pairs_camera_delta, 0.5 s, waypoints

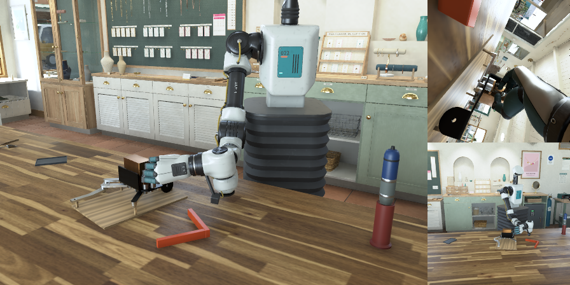R -187 92 1092, -72 4 69, -67 17 -72, 3, tips 18 34 106, 18 59 107, 6 43 74, -10 40 66, -21 39 60. Base. Camera 474, 0 -96 -27

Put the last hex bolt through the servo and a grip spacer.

position x=+10 y=-2 z=-9 grip=+3 thumb thumb_x=+0 thumb_y=-2 thumb_z=+0 index index_x=+0 index_y=+2 index_z=+0 middle middle_x=+0 middle_y=+0 middle_z=+0 ring ring_x=+0 ring_y=+0 ring_z=+0 little little_x=+0 little_y=+0 little_z=-1 | base forward=+0 left=+0 turn_left=+0.0
